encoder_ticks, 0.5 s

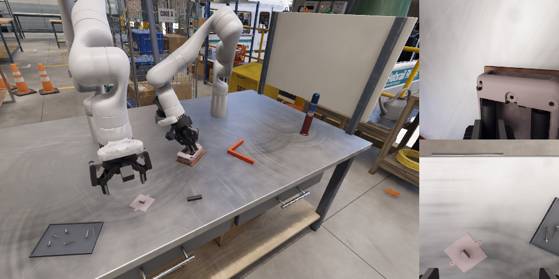R joints 4 37 7 85 -5 58 4, 580 -331 142, 0 0 -100, 0 -100 0, 85. L joints 36 58 -50 95 69 78 125, 386 -26 60, 37 29 -88, -76 -45 -46, 13. Camera 1053 -381 554, -71 47 -52, 52 85 6
2093,2474,2128,3019,1990,2704,2098,85,2456,2705,1480,3131,2834,2932,3475,13

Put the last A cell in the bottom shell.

2093,2474,2128,3019,1990,2704,2098,85,2452,2695,1483,3163,2861,2901,3433,7
